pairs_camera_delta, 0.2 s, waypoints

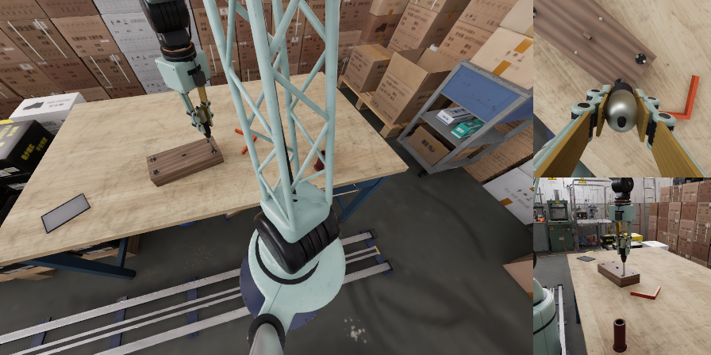R -246 -213 700, -1 56 83, 51 -71 48, 35. Base. Camera 668, 0 -57 -82

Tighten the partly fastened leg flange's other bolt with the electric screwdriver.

position x=+0 y=+1 z=+2 rotation rx=+0.1 ry=-0.2 rz=+0.2 grip=-12 | base forward=+0 left=+0 turn_left=+0.0
